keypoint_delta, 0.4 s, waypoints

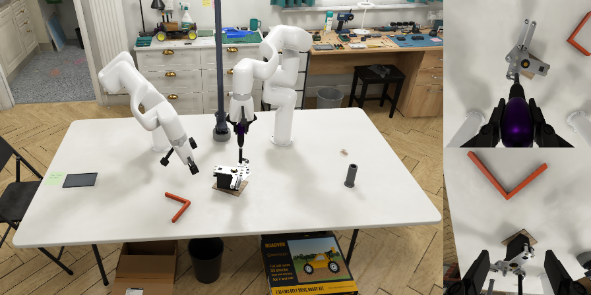R -146 983 1270, 26 96 12, -41 -1 91, 80. L 70 871 1378, -1 100 -3, -100 -1 -6, 35. Camera 1938, -1 58 82, 100 2 0

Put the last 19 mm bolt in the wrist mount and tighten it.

R500500500 L501509501535500503464499499
